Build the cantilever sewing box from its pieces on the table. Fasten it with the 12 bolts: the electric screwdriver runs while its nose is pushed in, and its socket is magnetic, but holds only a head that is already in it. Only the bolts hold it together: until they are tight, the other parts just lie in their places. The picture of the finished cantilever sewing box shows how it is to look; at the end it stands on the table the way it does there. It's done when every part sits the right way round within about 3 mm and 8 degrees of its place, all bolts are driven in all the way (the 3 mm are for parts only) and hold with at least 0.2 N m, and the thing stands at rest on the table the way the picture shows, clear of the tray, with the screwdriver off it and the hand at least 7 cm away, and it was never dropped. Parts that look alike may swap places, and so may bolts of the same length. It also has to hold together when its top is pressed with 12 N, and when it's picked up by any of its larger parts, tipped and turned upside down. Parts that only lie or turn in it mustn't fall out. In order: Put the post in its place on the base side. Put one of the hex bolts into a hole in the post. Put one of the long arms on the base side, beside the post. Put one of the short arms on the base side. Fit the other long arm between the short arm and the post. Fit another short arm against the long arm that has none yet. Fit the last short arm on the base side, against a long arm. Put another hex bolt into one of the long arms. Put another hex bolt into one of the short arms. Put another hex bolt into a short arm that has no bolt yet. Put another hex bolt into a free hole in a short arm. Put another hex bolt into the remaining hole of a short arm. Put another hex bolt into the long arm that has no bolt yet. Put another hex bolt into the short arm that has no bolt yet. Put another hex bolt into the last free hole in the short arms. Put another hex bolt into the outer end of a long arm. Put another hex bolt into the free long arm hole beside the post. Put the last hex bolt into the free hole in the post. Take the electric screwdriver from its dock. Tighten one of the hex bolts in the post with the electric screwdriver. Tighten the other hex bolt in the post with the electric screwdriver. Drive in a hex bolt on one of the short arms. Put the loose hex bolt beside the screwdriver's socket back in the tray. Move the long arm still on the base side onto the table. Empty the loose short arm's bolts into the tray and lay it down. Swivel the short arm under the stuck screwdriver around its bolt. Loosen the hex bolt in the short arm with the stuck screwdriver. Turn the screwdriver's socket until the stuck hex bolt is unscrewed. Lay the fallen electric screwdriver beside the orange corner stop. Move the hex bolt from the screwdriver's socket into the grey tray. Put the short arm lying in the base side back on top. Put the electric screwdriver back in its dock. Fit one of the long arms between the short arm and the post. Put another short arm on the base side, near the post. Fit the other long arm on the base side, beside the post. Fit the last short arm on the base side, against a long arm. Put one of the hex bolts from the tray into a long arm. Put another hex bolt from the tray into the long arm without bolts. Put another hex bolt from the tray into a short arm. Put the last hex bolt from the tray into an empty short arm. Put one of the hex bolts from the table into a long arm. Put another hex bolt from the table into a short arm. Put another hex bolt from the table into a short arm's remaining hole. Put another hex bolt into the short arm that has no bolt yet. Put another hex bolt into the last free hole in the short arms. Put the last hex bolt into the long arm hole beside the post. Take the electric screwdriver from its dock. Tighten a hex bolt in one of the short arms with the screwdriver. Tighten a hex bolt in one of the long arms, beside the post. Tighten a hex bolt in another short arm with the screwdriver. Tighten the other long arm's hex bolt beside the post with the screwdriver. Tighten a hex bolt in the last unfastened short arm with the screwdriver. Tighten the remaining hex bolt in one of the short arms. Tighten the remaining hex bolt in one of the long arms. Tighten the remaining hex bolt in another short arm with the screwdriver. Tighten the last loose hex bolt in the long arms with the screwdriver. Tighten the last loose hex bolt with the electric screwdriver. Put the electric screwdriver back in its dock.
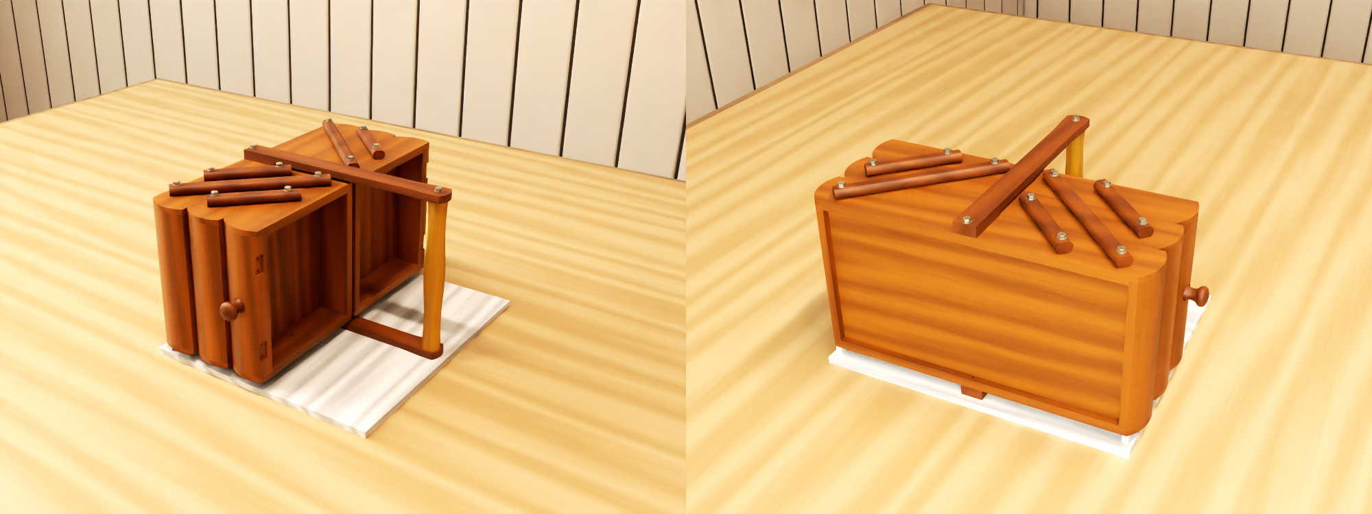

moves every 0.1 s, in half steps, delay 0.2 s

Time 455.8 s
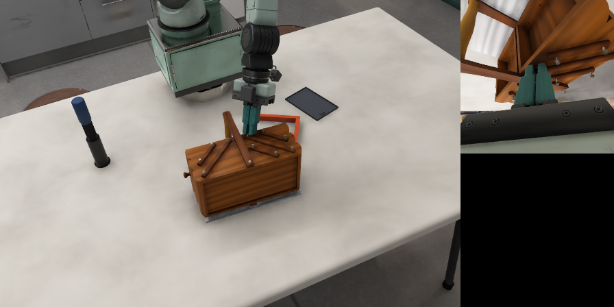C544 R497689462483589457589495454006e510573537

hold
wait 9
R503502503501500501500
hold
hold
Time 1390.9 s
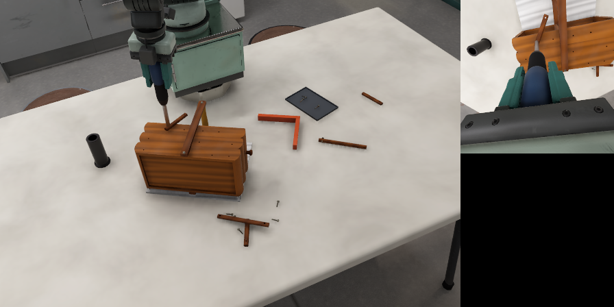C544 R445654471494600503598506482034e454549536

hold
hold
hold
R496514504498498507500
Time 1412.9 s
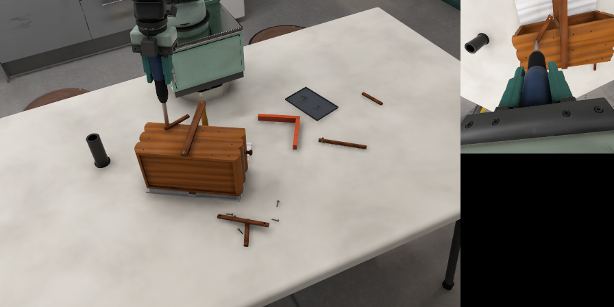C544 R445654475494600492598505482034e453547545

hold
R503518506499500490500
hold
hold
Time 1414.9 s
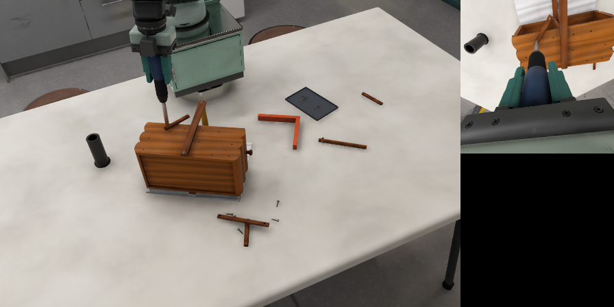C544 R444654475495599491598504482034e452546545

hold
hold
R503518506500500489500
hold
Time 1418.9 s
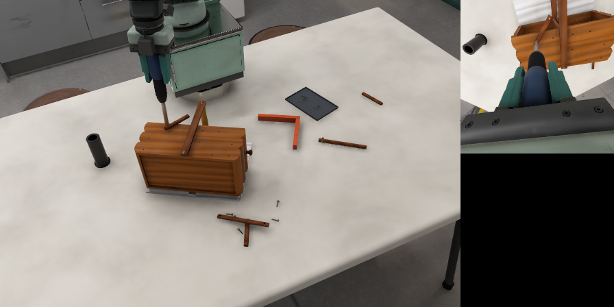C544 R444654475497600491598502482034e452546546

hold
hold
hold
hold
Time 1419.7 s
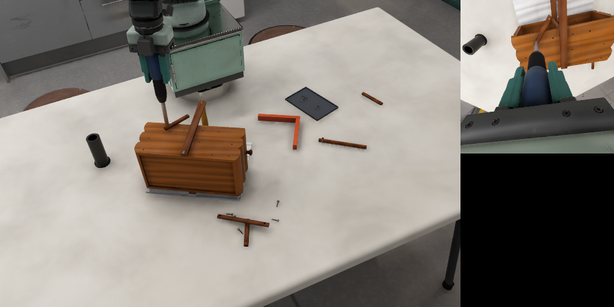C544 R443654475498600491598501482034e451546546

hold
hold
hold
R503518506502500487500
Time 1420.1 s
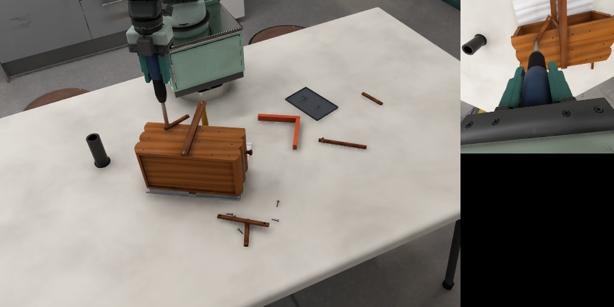C544 R444654475498600491598501482034e451546546

hold
R503518506502500487500
hold
hold
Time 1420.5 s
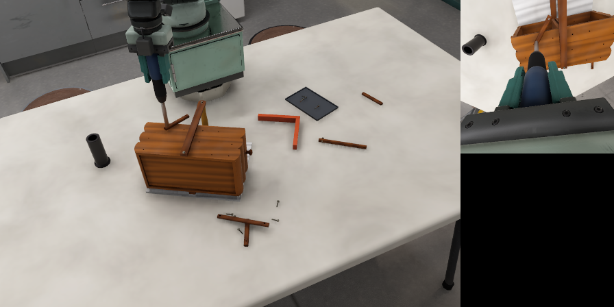C544 R443654475498600491598500482034e451546546

R504520507502498487500
hold
R503520506503500486500
hold
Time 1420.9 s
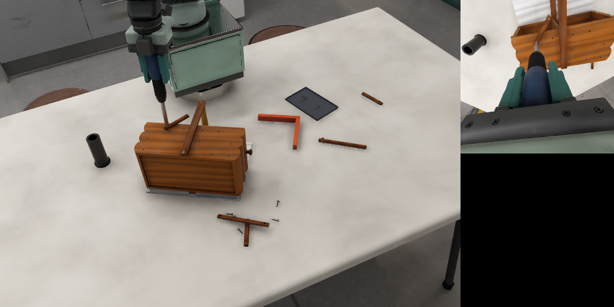C544 R443654476499600491599500483034e451546546

hold
hold
hold
hold
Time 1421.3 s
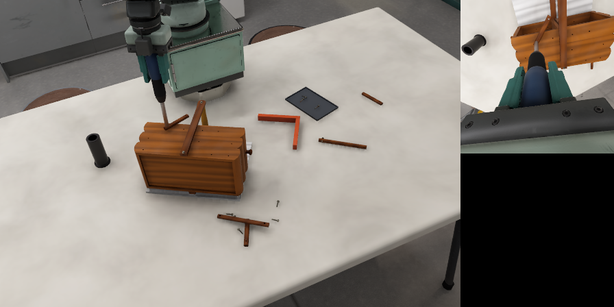C544 R443654475499600491598499482034e451546546

hold
hold
R504520507503500486500
hold
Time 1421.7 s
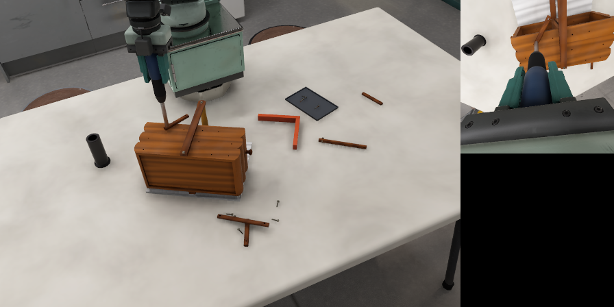C544 R443654475499600491598499482034e451546546

hold
R505520506
hold
hold
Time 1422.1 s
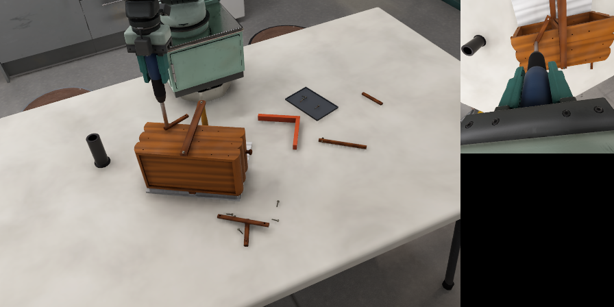C544 R443654475500600491598499482034e451546546

hold
hold
hold
hold
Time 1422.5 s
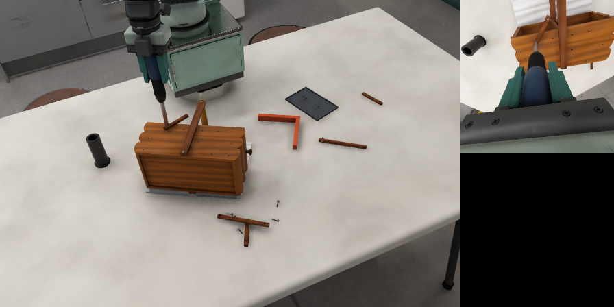C544 R443654476500600491598499482035e451546546

hold
hold
hold
hold
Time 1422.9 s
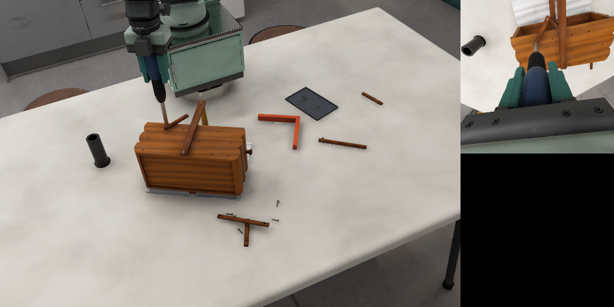C544 R443654476500600491598498482035e451546546

hold
hold
hold
hold
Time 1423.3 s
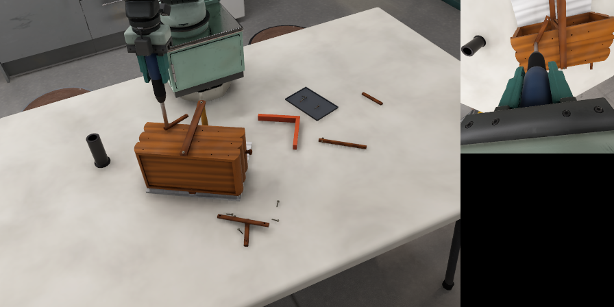C544 R443654476500600491598498482035e451546546

hold
hold
R503520506
hold
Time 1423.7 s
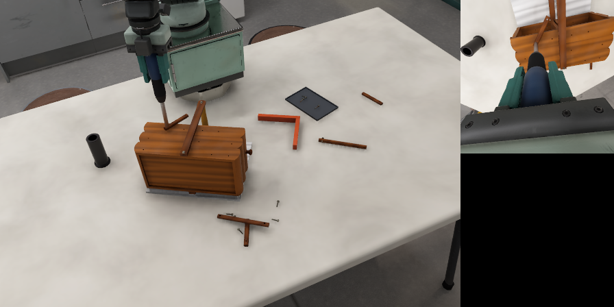C544 R443654476500600491598498482035e451546546

hold
R503520506
hold
hold
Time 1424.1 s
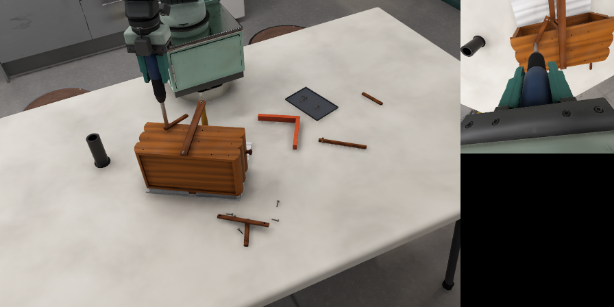C544 R443654476501600491598498482035e451546546

hold
hold
hold
hold
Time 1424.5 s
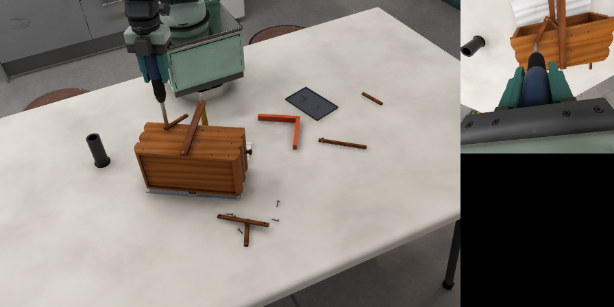C544 R443654476501600491598498482035e451546546

hold
hold
hold
hold
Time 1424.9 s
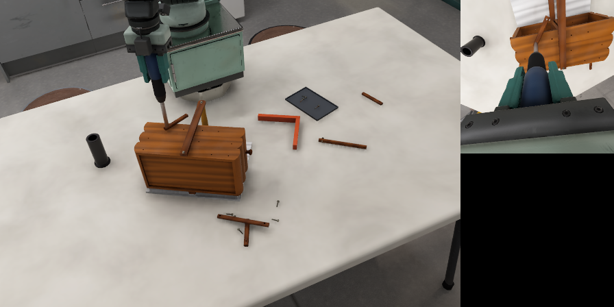C544 R443654476501600491598498482035e451546546

hold
hold
hold
hold
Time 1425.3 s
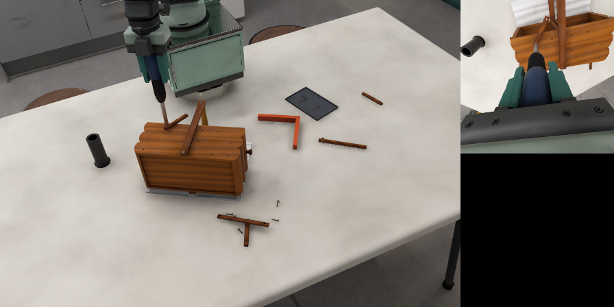C544 R443654476501600491598498482035e451546546

hold
hold
R503520506503500489500
hold
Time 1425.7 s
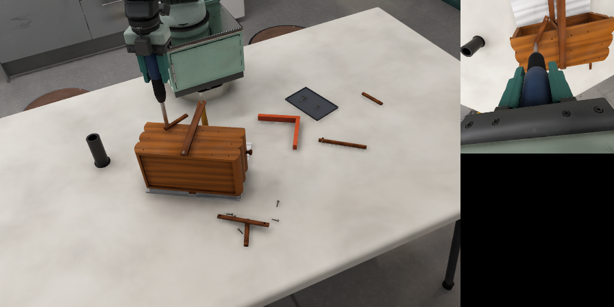C544 R443654476501600491598498482035e451546546

hold
hold
hold
hold
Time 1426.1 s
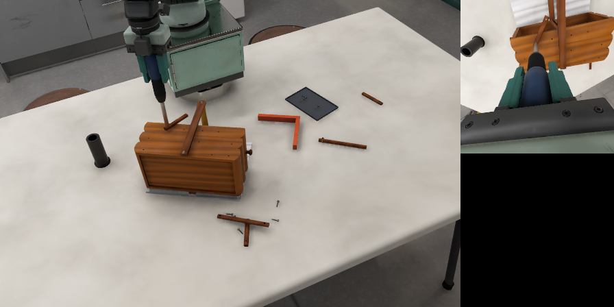C544 R443654476501600491598497482035e451546546

hold
R501518504
hold
hold
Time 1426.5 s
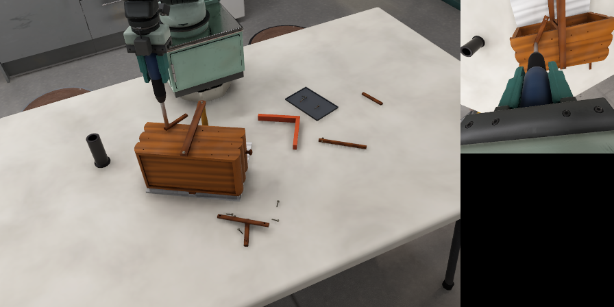C544 R443654476501600491598497483035e451546546

hold
hold
hold
hold
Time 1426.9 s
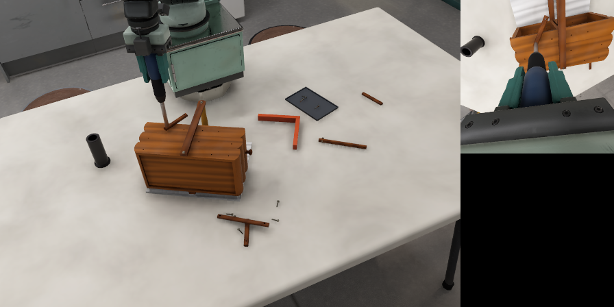C544 R443654476501600491598497482035e451546546

hold
hold
hold
hold
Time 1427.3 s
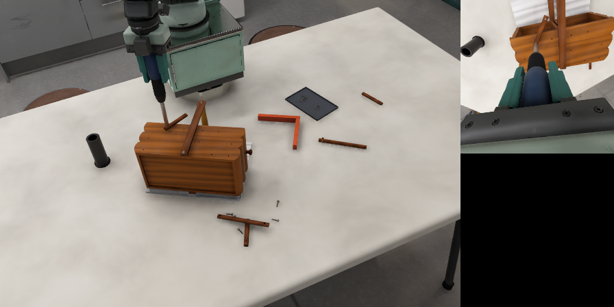C544 R443654476501600491598497482035e451546546

hold
hold
hold
hold
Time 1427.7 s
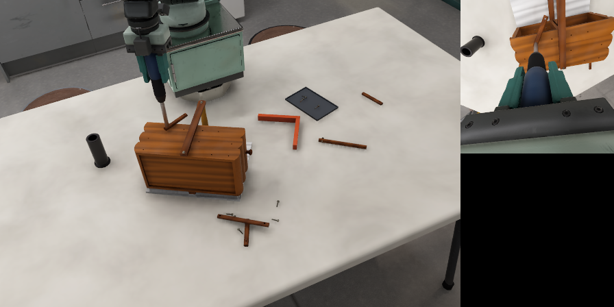C544 R443654476502600491598497482035e451546546

hold
hold
hold
hold
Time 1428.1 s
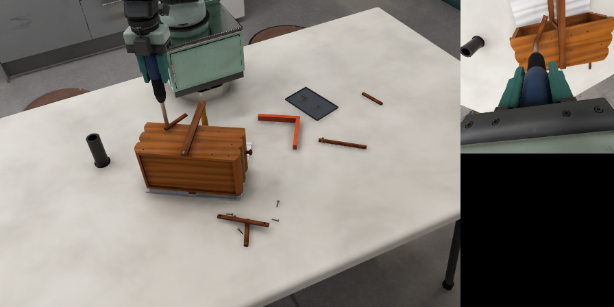C544 R443654476501600491598497482035e451546546

hold
hold
hold
hold
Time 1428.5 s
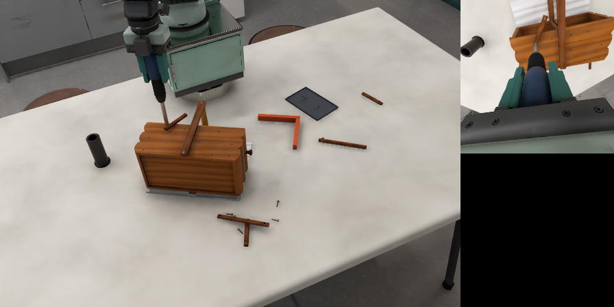C544 R443654476502600491598497482035e451546546

hold
hold
hold
hold
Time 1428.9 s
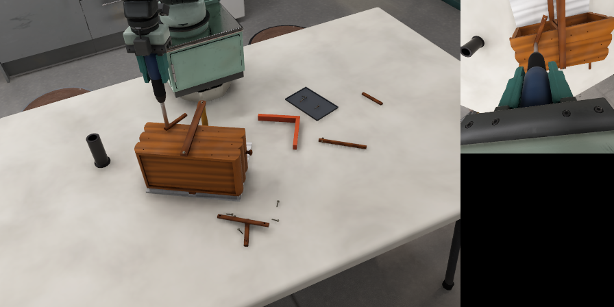C544 R443654476502600491598497482035e451546546

hold
hold
R501518504
hold
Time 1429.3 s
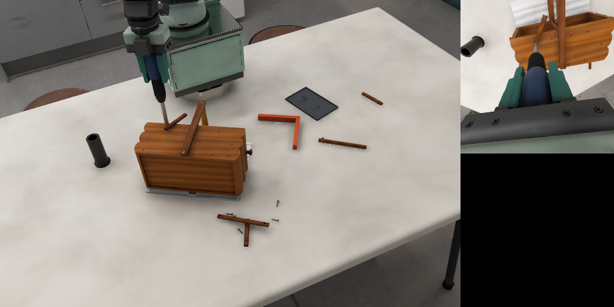C544 R443654476502600491598497482035e451546546

hold
hold
hold
hold
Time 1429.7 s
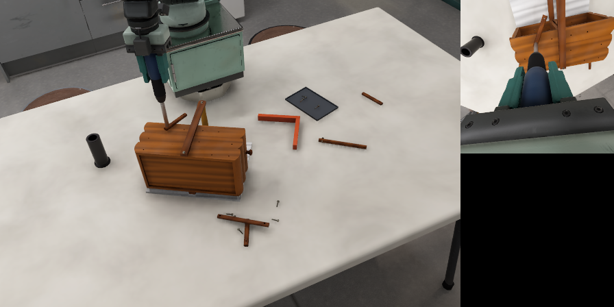C544 R443654476502600491598497482035e450546546

hold
hold
hold
hold
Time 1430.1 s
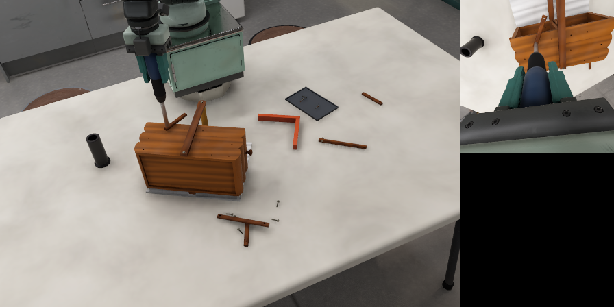C544 R443654476502600491598496482035e450546546

hold
hold
hold
hold
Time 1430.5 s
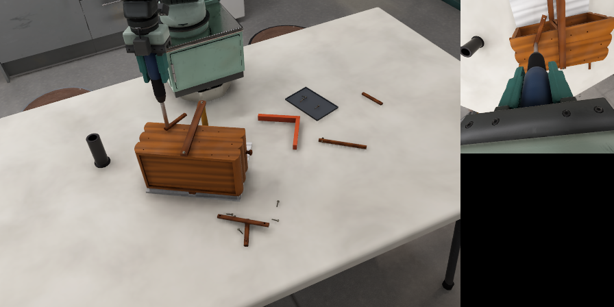C544 R443654476502600491598496482035e450546546

hold
hold
R503518503504500493500
R504518504506500495500
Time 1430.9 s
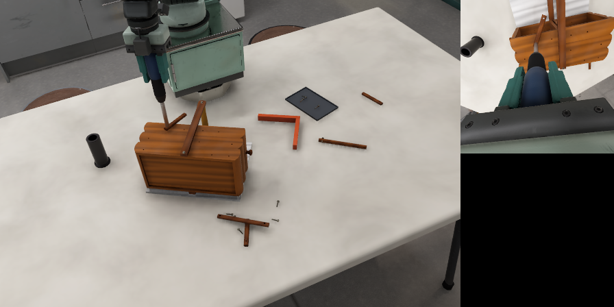C544 R443654476502600491598496482035e450546546

R504518504506500497500
R504518504506500500500
R503518503506500500500
R503518503506500500500
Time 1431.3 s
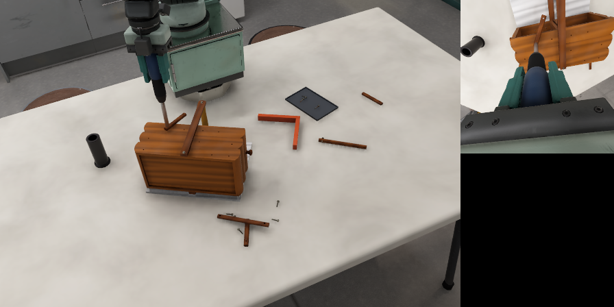C544 R443654476500600491598498482035e451546546

hold
hold
hold
R501518501
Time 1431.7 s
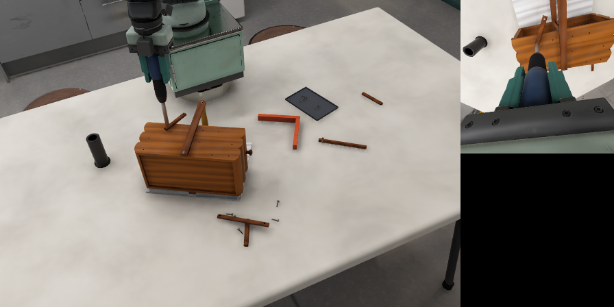C544 R444654476498600492598500482034e451546545

hold
hold
hold
hold
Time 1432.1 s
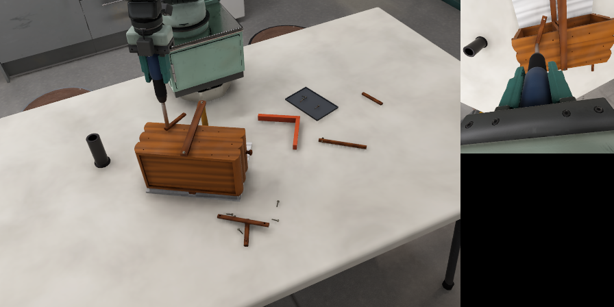C544 R444654476498600493598500482034e451547545

hold
hold
hold
hold
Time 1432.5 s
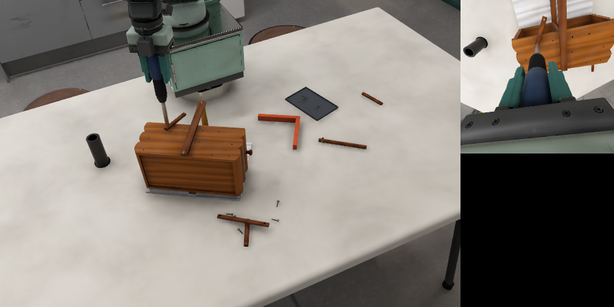C544 R444654476498600493598501482034e451547545

hold
hold
hold
hold
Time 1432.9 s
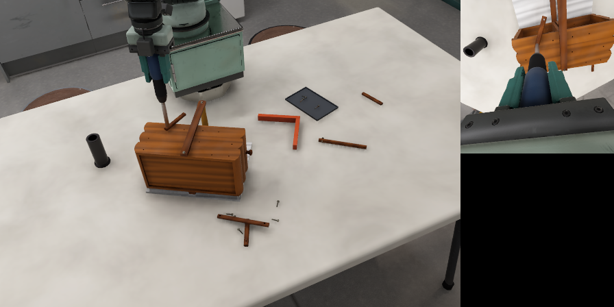C544 R444654476498600493598501482034e451547545

hold
hold
hold
R501518501500496497500
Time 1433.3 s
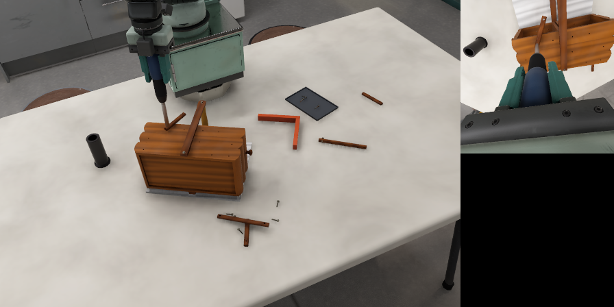C544 R444654476498600493598500482034e451547545

R501518501501490499500
R501518501500484500500
R501518501501480499500
R500518500501480499500
